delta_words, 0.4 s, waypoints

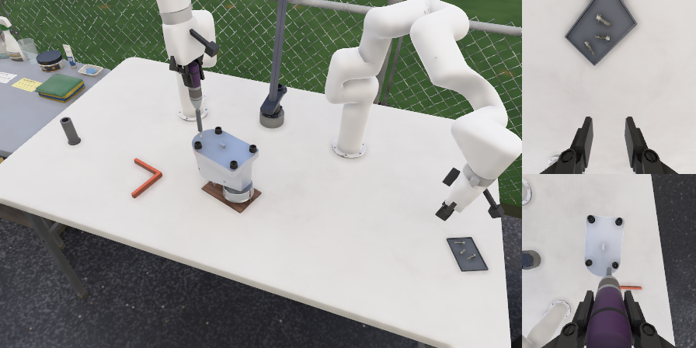R -186 576 959, 14 99 -10, -55 0 -84, 37. L 521 855 722, -14 98 12, -64 0 -77, 40. Camera 1010, 0 71 71, 100 0 0

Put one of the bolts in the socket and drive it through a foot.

R up 2 close 37 L right 74 down 89 near 17 tipaway 3 ccw 28 tipleft 5
